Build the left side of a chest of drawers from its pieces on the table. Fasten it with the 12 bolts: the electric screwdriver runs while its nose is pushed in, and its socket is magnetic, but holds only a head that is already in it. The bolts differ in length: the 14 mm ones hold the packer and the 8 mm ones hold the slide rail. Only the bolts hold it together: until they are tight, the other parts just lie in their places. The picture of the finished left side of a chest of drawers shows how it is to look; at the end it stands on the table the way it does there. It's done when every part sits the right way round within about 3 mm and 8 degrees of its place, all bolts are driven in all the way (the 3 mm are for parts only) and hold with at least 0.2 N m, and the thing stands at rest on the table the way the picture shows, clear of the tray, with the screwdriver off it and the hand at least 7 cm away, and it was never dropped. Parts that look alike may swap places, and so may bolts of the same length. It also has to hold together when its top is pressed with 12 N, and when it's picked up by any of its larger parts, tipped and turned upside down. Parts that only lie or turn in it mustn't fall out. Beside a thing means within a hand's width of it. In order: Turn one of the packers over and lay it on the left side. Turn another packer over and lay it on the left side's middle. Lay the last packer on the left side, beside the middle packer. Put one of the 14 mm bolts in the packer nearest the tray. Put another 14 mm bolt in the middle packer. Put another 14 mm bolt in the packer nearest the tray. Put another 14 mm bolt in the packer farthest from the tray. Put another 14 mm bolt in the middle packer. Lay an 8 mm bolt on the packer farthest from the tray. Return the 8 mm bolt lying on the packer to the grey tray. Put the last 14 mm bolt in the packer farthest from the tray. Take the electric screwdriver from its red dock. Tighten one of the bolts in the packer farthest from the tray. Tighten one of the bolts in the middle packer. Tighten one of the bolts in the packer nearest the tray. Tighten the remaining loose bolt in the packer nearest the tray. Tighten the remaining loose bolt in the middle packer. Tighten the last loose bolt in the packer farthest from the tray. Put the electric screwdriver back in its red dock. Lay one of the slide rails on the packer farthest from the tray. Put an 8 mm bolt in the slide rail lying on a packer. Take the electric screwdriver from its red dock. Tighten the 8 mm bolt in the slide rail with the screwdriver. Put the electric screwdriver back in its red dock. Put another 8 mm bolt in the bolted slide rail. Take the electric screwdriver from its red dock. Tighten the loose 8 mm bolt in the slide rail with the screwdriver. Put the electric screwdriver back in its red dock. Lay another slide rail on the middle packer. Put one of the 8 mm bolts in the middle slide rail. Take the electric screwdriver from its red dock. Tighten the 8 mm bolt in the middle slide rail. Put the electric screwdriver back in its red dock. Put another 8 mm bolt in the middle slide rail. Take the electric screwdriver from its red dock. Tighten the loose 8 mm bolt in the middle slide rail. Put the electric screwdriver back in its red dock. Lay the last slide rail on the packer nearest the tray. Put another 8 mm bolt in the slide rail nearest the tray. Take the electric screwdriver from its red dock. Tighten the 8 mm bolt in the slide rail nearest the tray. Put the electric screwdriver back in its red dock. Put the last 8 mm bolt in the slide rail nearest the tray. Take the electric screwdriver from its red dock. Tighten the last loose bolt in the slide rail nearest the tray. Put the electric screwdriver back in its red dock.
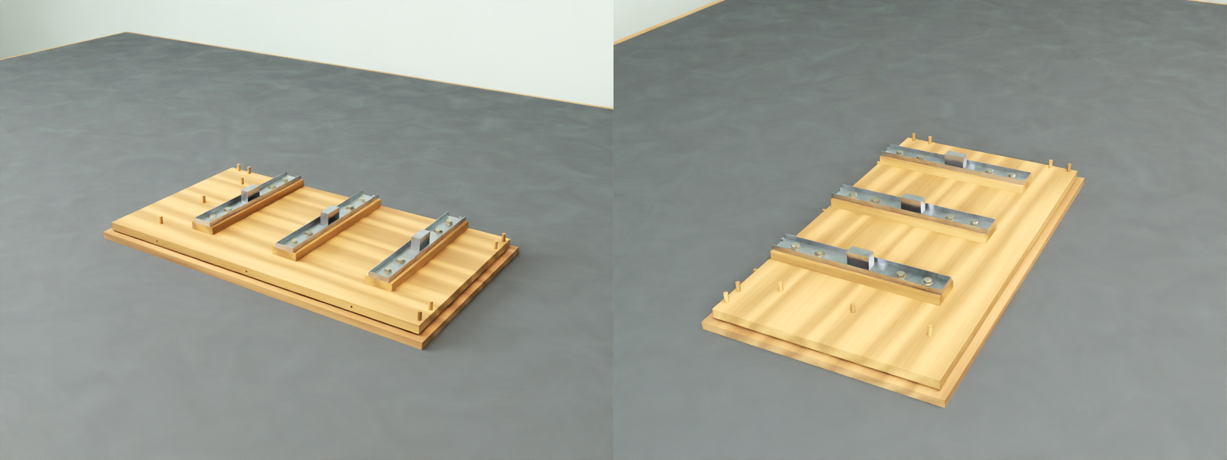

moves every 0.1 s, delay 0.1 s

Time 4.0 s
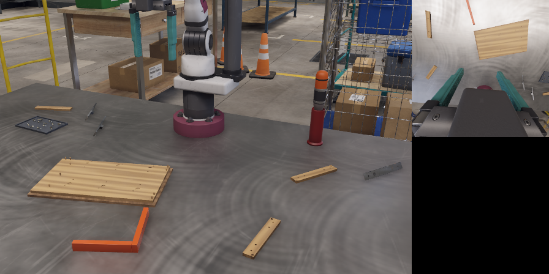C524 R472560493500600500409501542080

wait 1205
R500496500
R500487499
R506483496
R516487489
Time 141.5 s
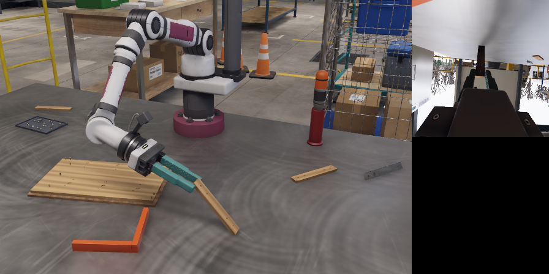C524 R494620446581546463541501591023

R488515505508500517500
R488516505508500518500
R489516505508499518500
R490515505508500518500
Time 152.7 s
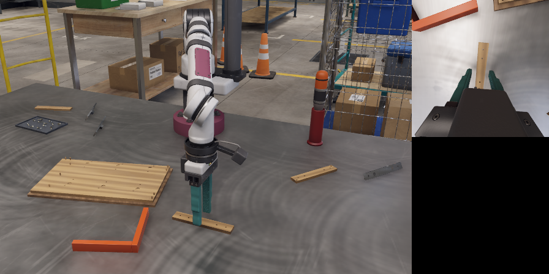C524 R499638443500600500540500592040

R500506500
R500505500
R500504500
R500502500
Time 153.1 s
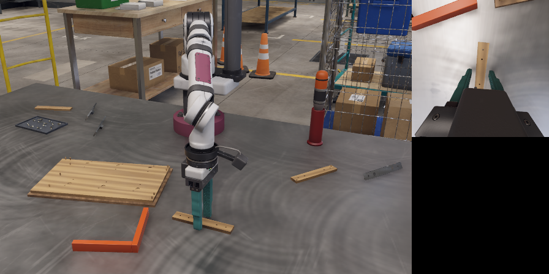C524 R499640443500600500540500592040

R500501500
R500501500
R500501500500500500460
hold
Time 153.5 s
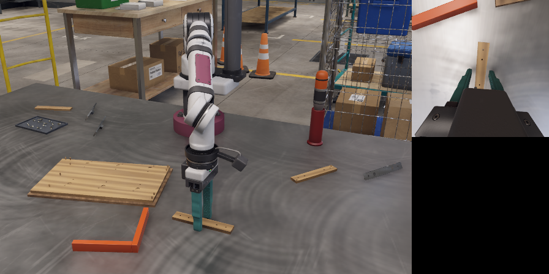C524 R499640443500600500540500592040

hold
hold
hold
hold
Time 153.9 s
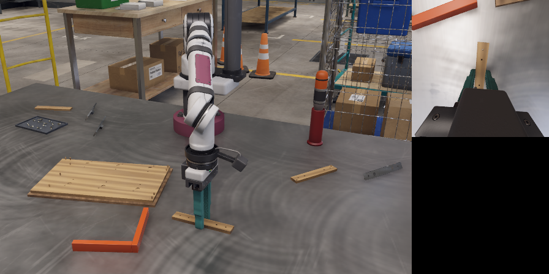C524 R499640443500600500540500592023

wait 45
R500494501
R500486501
R498475502500504500500
R496465505500510500500
R490462513500517500500
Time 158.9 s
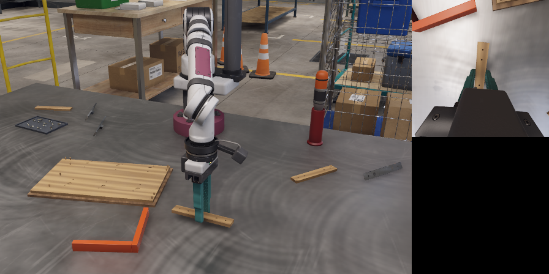C524 R498632444500600499544501590023

R482466523501523500500
R474476532502528500500
R469486538502531500500
R467495540501533500500
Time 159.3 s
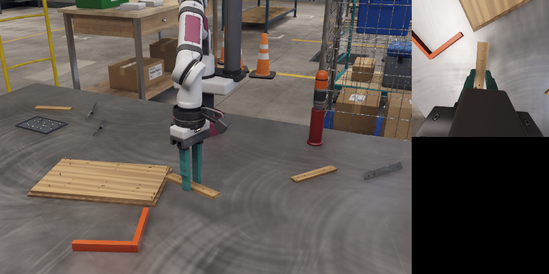C524 R490620455500600499573501568023

R466501541502533500500
R465505541502533500500
R464506540502533501500
R465510539501531501500
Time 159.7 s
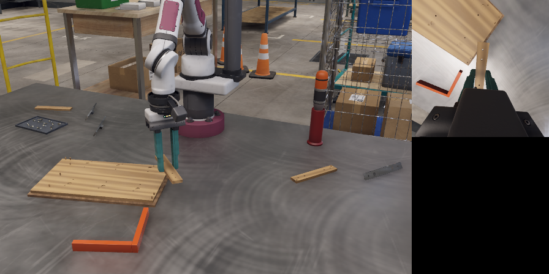C524 R475620472501600499597500526023

R467515539501528501500
R473521534501522501500
R480526525501515501500
R489525515501509501500
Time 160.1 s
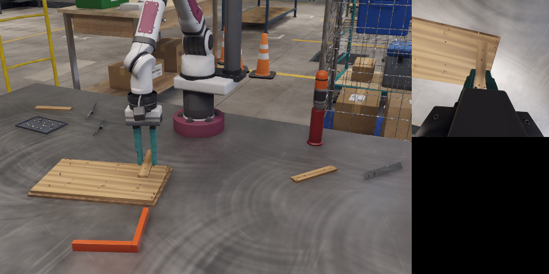C524 R462629488500600500599500487023

R496518505
R499511500
R500506499500500500500
R500503499
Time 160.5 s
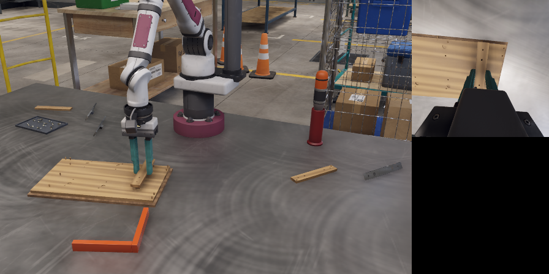C524 R461635489499600500599501484023

hold
hold
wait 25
R500502500
hold
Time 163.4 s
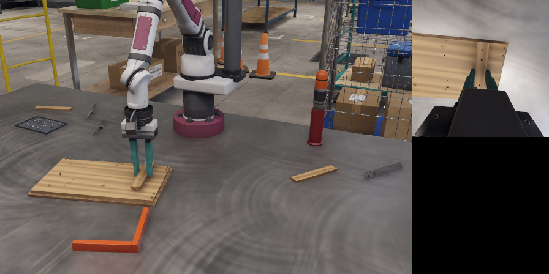C524 R461635489499600500599501484023

R501501499
R501501499
hold
R500501499
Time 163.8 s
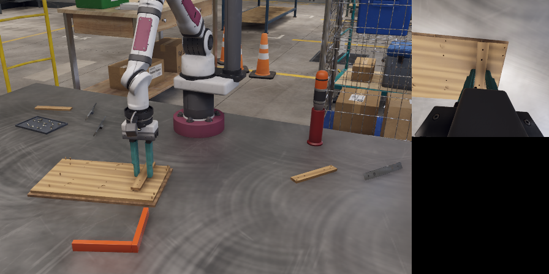C524 R461636489499600500599501484023

R500502499
hold
R500502500
hold
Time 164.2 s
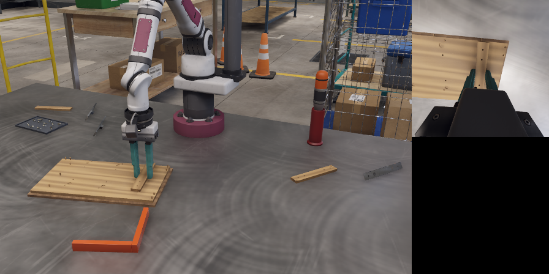C524 R461636488500600500599500484023

R500502500
hold
hold
hold
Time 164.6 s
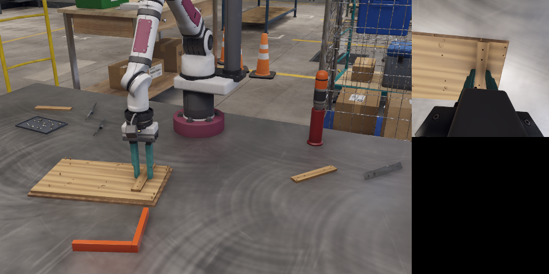C524 R461637488500600500599500484022

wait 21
R500501500500500500514
R500501500500500500511
hold
hold
hold
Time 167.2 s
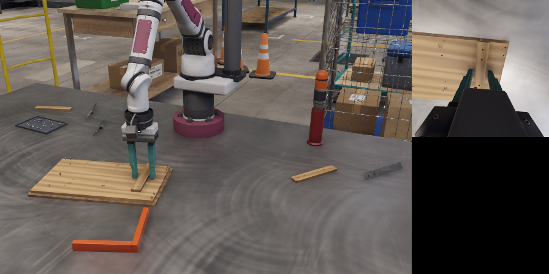C524 R461637488500600500599500484033

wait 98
R500494500
R501485500500500500504
R507476500500491500500
R515470499500478500500
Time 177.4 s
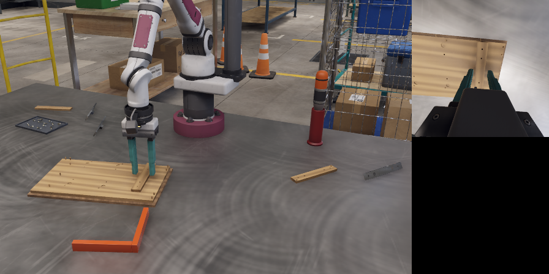C524 R462631488500600500599500489037

R522472499501466499500
R527480500501460498500
R530487501501457497500
R530492501501456497500
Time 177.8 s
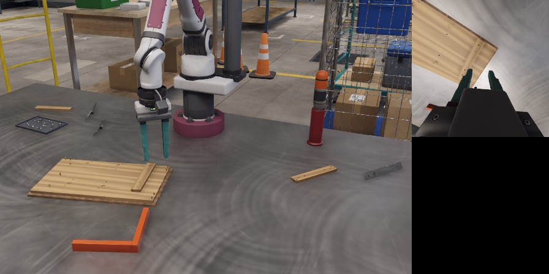C524 R475621488501600501586499551037

R530494501500456497500
R529496501500456497500
R529496500500456497500
R529497500499456497500
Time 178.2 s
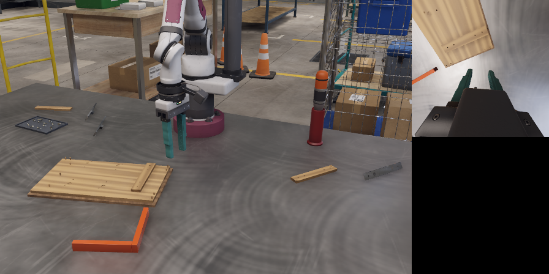C524 R485619488503600502545497589037

R528498500499456496500
R527499501499456496500
R526500501499456496500
R526501501498456496500
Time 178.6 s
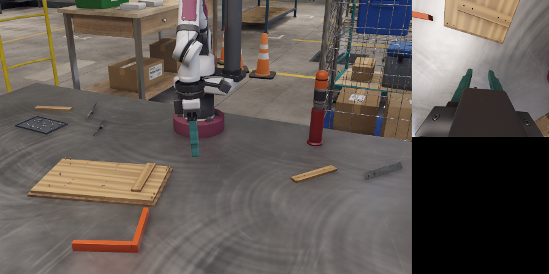C524 R497618489506600503481498598037

R526500500498456496500
R526499500498456496500
R525499500498456496500
R524500501497457496500
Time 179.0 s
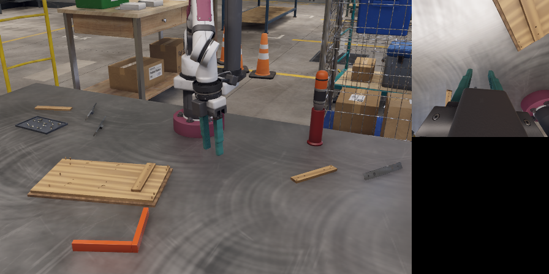C524 R508618489508600505425503566037

R524500501497457495500
R525500500497457495500
R525499499496457495500
R525499500496457495500
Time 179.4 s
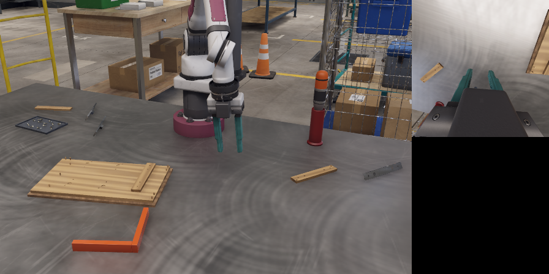C524 R520618489512599506401512499037

R525499501496457495500
R526500501495457495500
R526500501495457495500
R527501501495457495500
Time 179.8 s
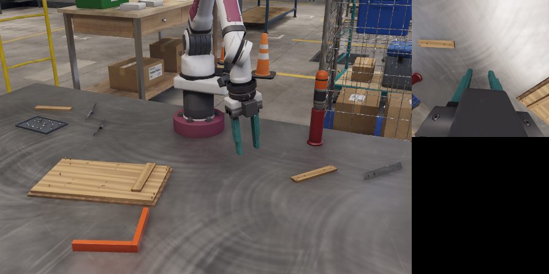C524 R532618489513599507423515438037

R528502502495457495500
R529502501494457494500
R530504500494458494500
R530507500494457494500
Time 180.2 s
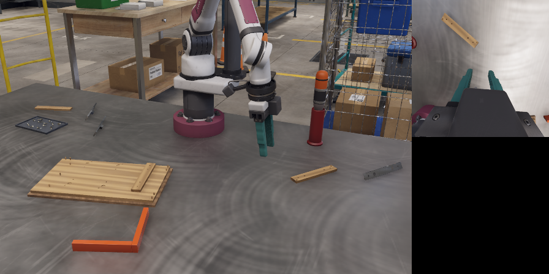C524 R545620490515598509477512404037

R531508500494457494500
R533510500493458494500
R529517500493462494500
R521525500495469495500
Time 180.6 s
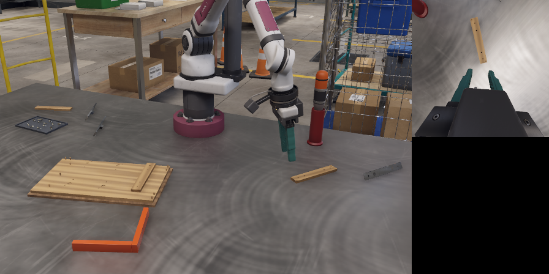C524 R556624490517598510531504405037

R512525500497480496500
R505520500498492498500
R501514500
R500509500
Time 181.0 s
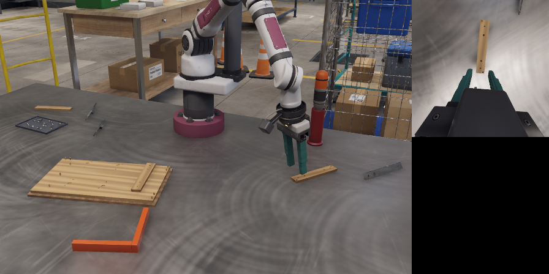C524 R559634490518598510547501412037

R499505500
hold
hold
hold
hold
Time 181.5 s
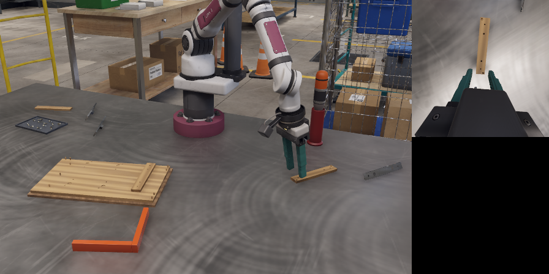C524 R559634490518598510547500412037

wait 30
R500501500
R500503500
R500505500
R500507499
R500508499
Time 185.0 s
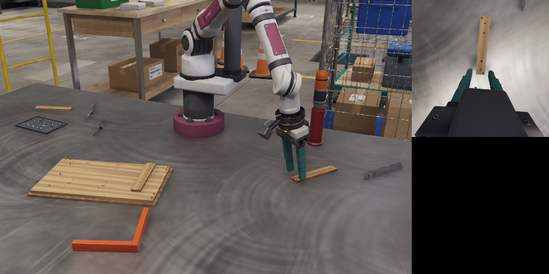C524 R559637490518598510547500412037

R500508500
R500506501
R500504500
R500503500
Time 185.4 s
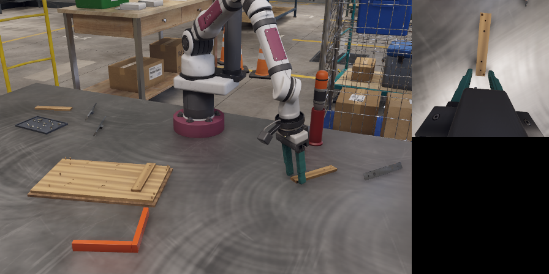C524 R559639490518598510547501412037

R500502500
R500502500
hold
hold
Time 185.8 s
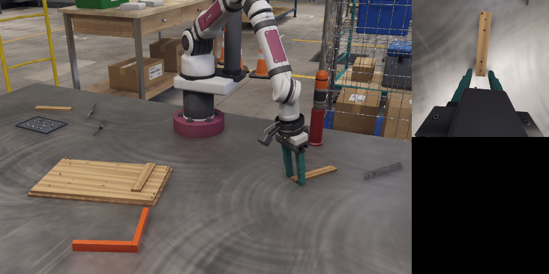C524 R559640490518598510547500412037

R500500500500500500496
hold
R500500500500500500496
R500500500500500500496
hold
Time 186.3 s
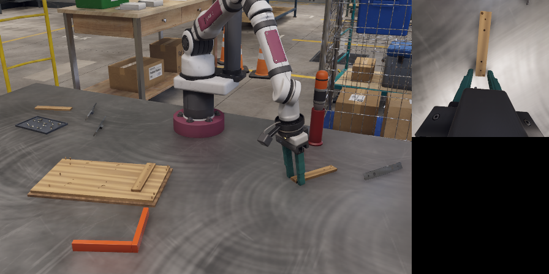C524 R559640490518598510547500412033

R500500500500500500496
R500500500500500500496
hold
R500500500500500500496
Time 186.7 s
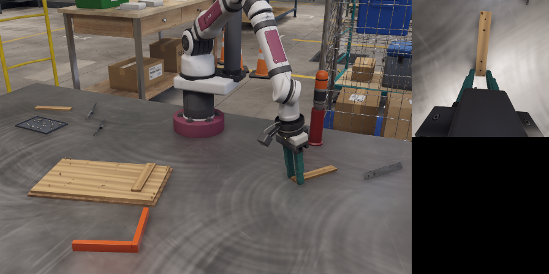C524 R559640490518598510547500412023

hold
R500500500500500500496
hold
R500500500500500500496
R500500500500500500505
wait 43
R500495500
R500486500
R501478500501503500500
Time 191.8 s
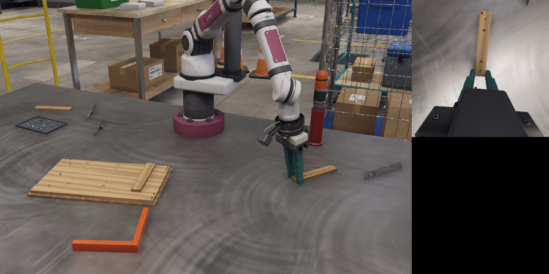C524 R559637490518598510547500412023

R502475500502508498500
R502477500505515495500
R502484500508523492500
R503490500511529491500
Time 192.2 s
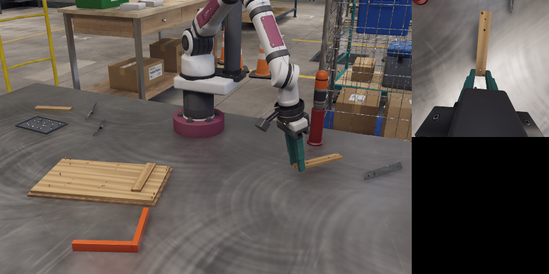C524 R560628490527596511526504404023

R503492501513530491500
R503493501514530491500
R503493501515529491500
R504492501516528491500
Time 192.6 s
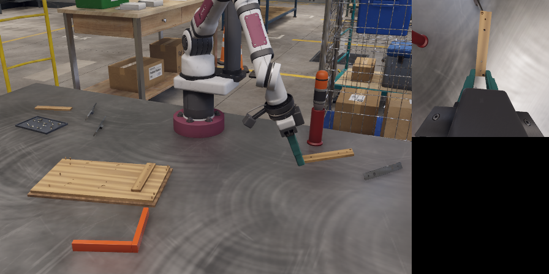C524 R561625490545588514484523404023

R503492501518528491500
R503493501519527491500
R503493502520526492500
R502493502522525492500
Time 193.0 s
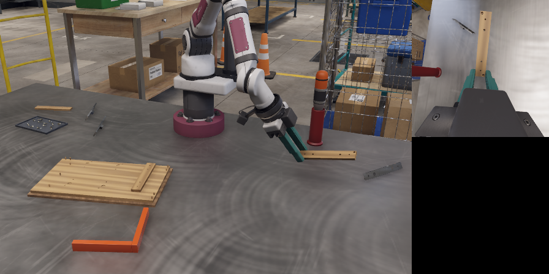C524 R563622491560579515456548424023

R502492501523524492500
R503492501524522492500
R503493501525521491500
R503493501526520491500
